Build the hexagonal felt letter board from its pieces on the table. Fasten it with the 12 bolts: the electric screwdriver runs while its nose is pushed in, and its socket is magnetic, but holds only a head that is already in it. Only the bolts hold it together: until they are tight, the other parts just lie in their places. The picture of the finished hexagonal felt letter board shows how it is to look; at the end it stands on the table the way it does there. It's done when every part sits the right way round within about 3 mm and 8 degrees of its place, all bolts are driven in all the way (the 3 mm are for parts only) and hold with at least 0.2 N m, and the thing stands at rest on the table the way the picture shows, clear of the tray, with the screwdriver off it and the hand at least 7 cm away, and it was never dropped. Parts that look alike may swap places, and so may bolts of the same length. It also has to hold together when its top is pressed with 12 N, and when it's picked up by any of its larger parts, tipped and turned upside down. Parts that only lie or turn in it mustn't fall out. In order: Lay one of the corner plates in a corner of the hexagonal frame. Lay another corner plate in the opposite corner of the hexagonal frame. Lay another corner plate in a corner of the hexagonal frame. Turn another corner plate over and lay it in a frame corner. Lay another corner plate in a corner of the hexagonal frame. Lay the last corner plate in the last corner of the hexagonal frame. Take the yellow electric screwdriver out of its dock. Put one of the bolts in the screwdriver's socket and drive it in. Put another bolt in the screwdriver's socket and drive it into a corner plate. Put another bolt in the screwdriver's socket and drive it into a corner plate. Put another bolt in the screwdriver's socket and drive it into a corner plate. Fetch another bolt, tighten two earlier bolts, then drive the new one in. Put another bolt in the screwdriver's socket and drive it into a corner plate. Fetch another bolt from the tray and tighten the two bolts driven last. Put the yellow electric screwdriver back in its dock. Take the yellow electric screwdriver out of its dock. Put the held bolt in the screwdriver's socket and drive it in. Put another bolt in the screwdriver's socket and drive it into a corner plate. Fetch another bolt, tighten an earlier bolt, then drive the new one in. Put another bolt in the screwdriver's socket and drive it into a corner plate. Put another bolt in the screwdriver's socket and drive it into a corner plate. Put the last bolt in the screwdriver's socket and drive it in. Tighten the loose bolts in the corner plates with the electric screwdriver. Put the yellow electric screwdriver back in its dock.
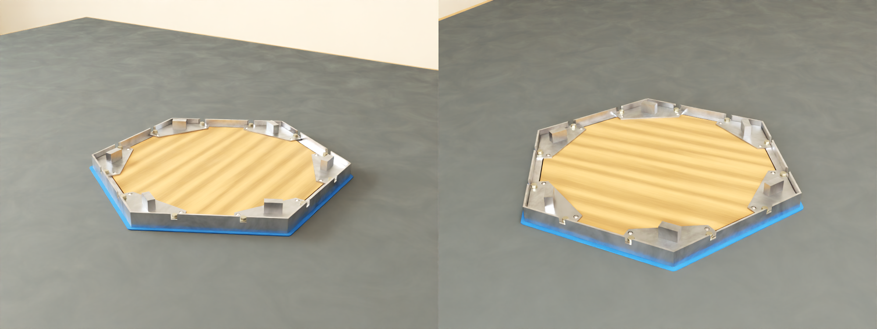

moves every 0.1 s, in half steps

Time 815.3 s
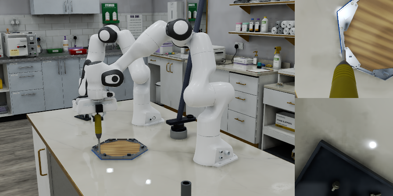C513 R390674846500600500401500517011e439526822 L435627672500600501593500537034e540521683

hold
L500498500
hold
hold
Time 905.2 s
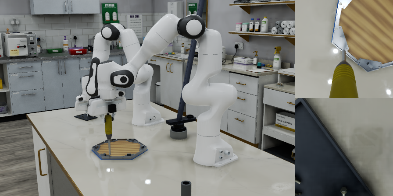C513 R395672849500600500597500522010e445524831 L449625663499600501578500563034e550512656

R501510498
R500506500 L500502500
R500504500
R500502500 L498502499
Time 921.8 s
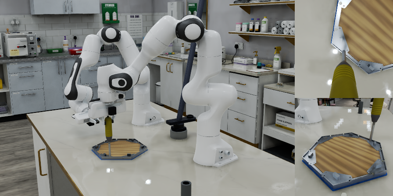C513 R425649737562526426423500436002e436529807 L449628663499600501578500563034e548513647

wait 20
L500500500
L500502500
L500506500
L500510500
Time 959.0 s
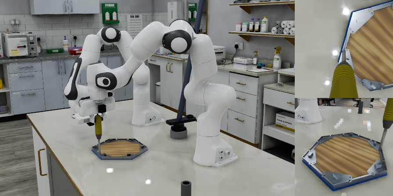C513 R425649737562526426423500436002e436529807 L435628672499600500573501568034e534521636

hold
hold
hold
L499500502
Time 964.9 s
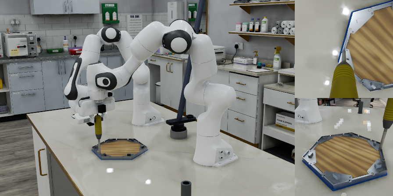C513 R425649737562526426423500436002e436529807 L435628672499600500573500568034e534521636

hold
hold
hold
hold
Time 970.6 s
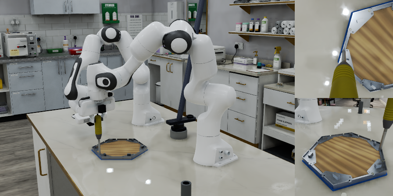C513 R425649737562526426423500436002e436529807 L435628672499600501573500568034e534521635

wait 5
L500496500
L500492500
L499484502
L499474502
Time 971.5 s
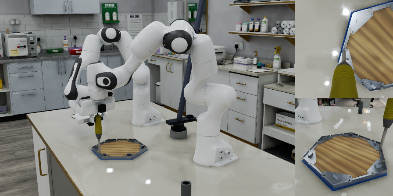C513 R425649737562526426423500436002e436529807 L435626672499600501573500568034e535521636

L499472502
L499472502
L499478502
L498484499
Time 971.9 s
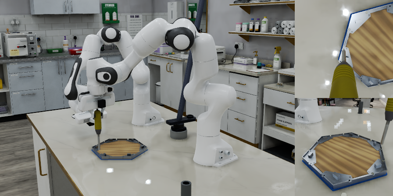C513 R425649737562526426423500436002e436529807 L434621672499600501573500568034e537519638

hold
hold
hold
hold
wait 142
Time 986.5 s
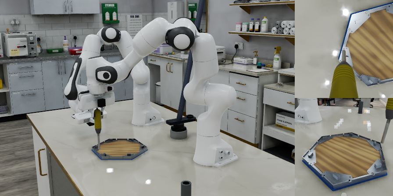C513 R425649737562526426423500436002e436529807 L434620672499600501573500568034e538518638

L506498496
L513496491500504500500
L524496483500508500500
L537498476500512500500
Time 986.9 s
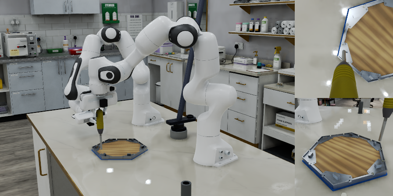C513 R425649737562526426423500436002e436529807 L439620670499600501576500565034e541517640

L542498474500514500500
L537498476500512500500e539482538
L532498480500510500500
L529502483501508498500
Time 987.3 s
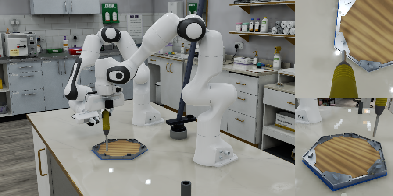C513 R425649737562526426423499436002e436529807 L446620665499600501582501557034e550513648

L521502488499506497500
L512496490500502500500
L504494497500502500500
hold
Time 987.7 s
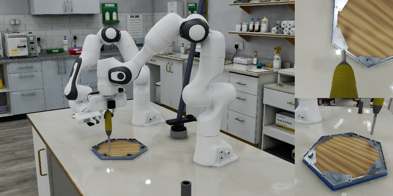C513 R425649737562526426423500436002e436529808 L449620664499600501583500555034e552513643

hold
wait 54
L500500500
L501508498
L502514496
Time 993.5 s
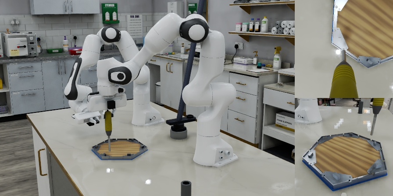C513 R425649737562526426423500436002e436529807 L449621663499600501583500555034e552513643

L500516496
L499516497
L498514499e492502507
L498512499
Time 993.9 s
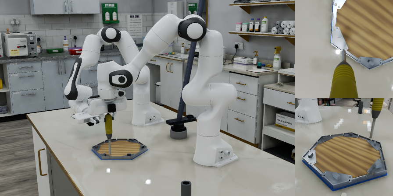C513 R425649737562526426423500436002e436528807 L449625663499600501583500555034e550513647

L500510500
L501506503
L500504500
L498502499
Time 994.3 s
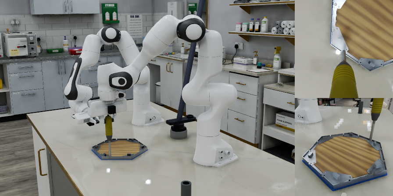C513 R425649737562526426423500436002e436529807 L449626663499600501583500555034e549513646

L498502499
hold
L500502500
hold
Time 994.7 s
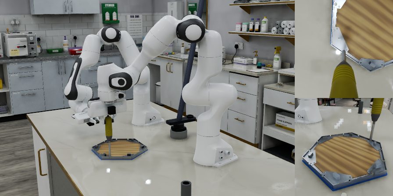C513 R425649737562526426423500436002e436529807 L449627663499600501583500555034e548513645

L500502500
hold
hold
hold
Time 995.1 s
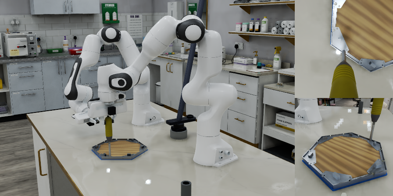C513 R425649737562526426423500436002e436529807 L449628663499600501583500555034e548513645

hold
hold
hold
hold
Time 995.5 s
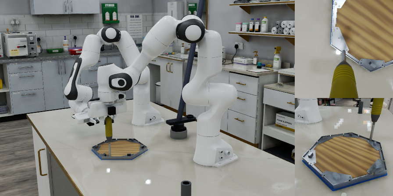C513 R425649737562526426423500436002e436529807 L449628663499600501583500555034e548513644

hold
hold
hold
hold
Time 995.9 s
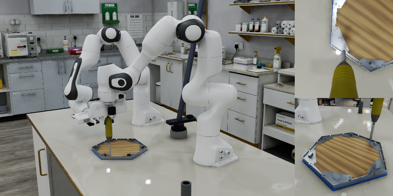C513 R425649737562526426423500436002e436529807 L449628663499600501583500555034e548513644

hold
hold
hold
hold
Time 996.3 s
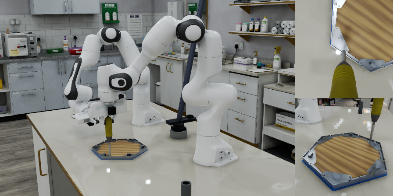C513 R425649737562526426423500436002e436529807 L449628663499600501583500555034e548513644

hold
hold
hold
hold
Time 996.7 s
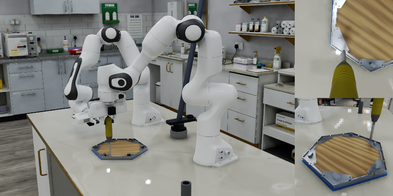C513 R425649737562526426423500436002e436529807 L449628663499600501583500555034e548513644

hold
hold
hold
hold
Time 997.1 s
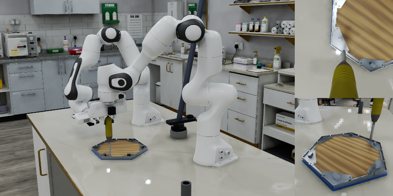C513 R425649737562526426423500436002e436529807 L449628663499600501583500555034e548513644

hold
hold
hold
hold
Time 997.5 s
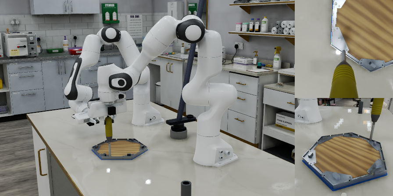C513 R425649737562526426423500436002e436529807 L449628663499600501583500555034e548513644

hold
hold
hold
hold
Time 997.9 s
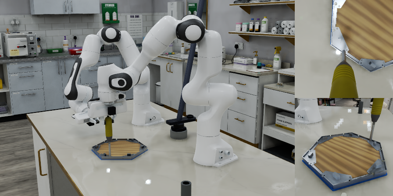C513 R425649737562526426423500436002e436529807 L449628663499600501583500555034e548513644

hold
hold
hold
L500502500
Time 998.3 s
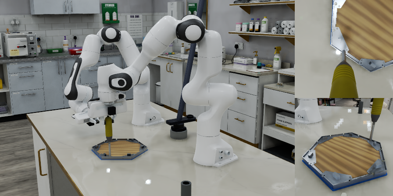C513 R425649737562526426423500436002e436529807 L449628663499600501583500555034e548513644

L499506502
L500510500
L500512500
L500504500
